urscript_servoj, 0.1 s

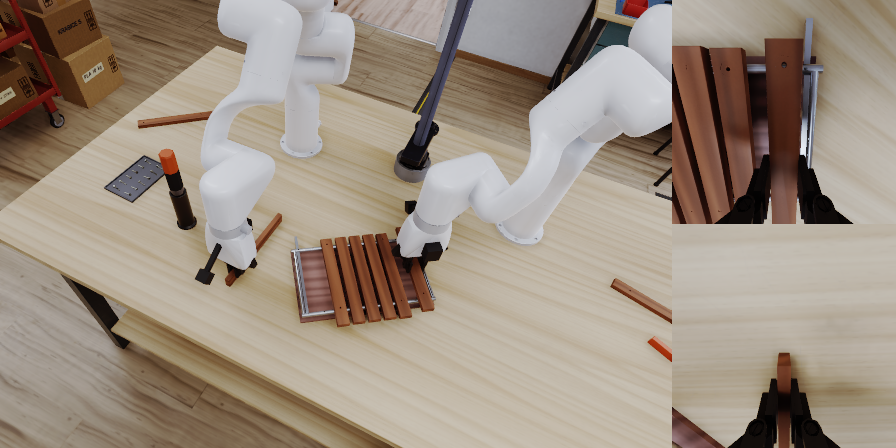R joints 29 21 -19 126 12 34 3, 533 -247 37, 0 0 -100, -3 -100 0, 11. L joints 108 -12 -74 150 -20 35 86, 352 118 73, 0 0 -100, -58 82 1, 25. Camera 958 134 887, -59 -21 -78, -42 90 8
servoj([0.5074, 0.3705, -0.3298, 2.1984, 0.2097, 0.6020, 0.0554]) # right
rq_move(224) # right
servoj([1.8818, -0.2120, -1.2894, 2.6144, -0.3546, 0.6195, 1.5076]) # left
rq_move(182) # left

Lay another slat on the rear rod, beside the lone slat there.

servoj([0.5072, 0.3708, -0.3298, 2.1976, 0.2097, 0.6032, 0.0553]) # right
rq_move(254) # right
servoj([1.9606, -0.1540, -1.3628, 2.6206, -0.2842, 0.5742, 1.4573]) # left
rq_move(255) # left
